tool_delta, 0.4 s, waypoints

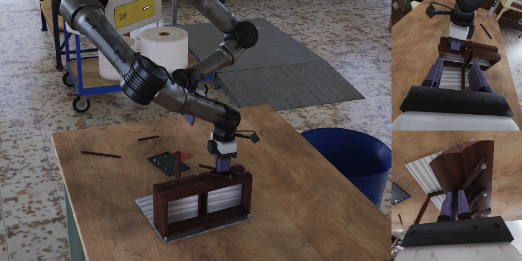R 107 995 1663, 0 100 0, 35 0 -94, 10. L 37 900 1811, 40 36 -84, -90 0 -43, 54. Base. Camera 1174, 1 46 89, 100 -2 0

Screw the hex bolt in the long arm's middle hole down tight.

R500500501500500492490 L500500500 B500500500
